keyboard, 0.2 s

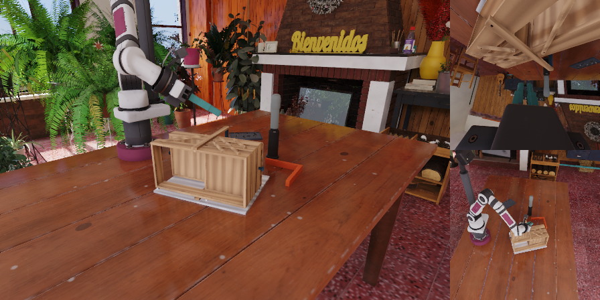R -28 164 717, 77 55 31, -37 0 93, 6. Camera 395, 0 36 93, 100 1 0

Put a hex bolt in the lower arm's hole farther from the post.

> a27 f3 s36 i2 l6 x6
